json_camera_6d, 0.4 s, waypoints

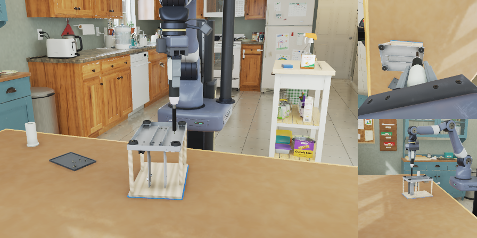R -13 -102 889, -1 96 28, 26 27 -93, 35. Base. Camera 484, 0 -96 -28
{"arm": {"position": [-0.013, -0.102, 0.889], "rotation": [0.965, -0.067, 0.253, 0.262, 0.270, -0.927], "gripper": 0.035}, "base": [0.000, 0.000, 0.000]}

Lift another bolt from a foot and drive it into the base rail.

{"arm": {"position": [-0.024, -0.119, 0.935], "rotation": [0.968, 0.078, -0.238, -0.251, 0.280, -0.927], "gripper": 0.001}, "base": [0.000, 0.000, 0.000]}
